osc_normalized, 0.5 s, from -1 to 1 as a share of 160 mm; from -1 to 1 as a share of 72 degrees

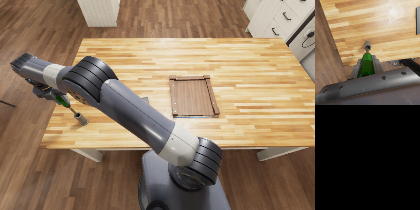R 467 495 992, -1 0 -100, -6 -100 0, 30. Base. Camera 8 141 1580, 50 -11 -86, -22 -98 0

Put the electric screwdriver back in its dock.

[-0.019, -0.004, -0.366, 0.000, 0.000, 0.000, 1.00, 0.000, 0.000, 0.000]
